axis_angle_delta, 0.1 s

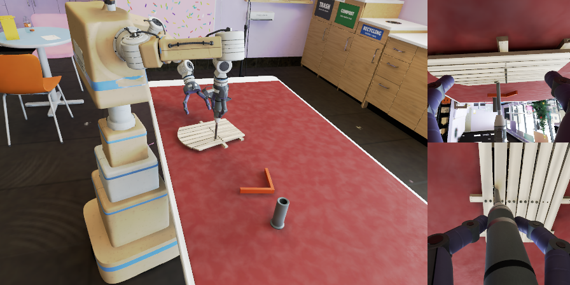R 378 -241 160, 4 6 -100, 0 100 6, 26, tips 0 -19 145, 0 24 147. L 394 -27 74, -3 -71 -70, 100 -5 1, 109, tips 0 63 146, 0 -62 147. Base. Camera -248 -1185 758, 45 70 -56, 86 -51 6

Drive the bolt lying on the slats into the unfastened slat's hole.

right position: -0.2 0.9 0.0; gripper: 1.0; thumb: 0.0 2.6 -1.3; index: 0.0 -3.8 -1.8
left position: 0.0 0.0 0.0; gripper: 10.9; thumb: 0.0 0.0 0.0; index: 0.0 0.0 0.0
base: 0.0 0.0 0.0
